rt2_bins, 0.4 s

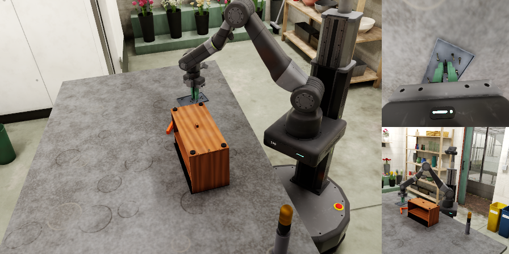R 161 -557 15, 0 -1 -100, -7 100 -1, 10. Base. Camera 1167 478 867, -55 -60 -59, -69 72 -8

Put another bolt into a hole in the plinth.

0 128 128 128 128 128 126 255 128 128 128
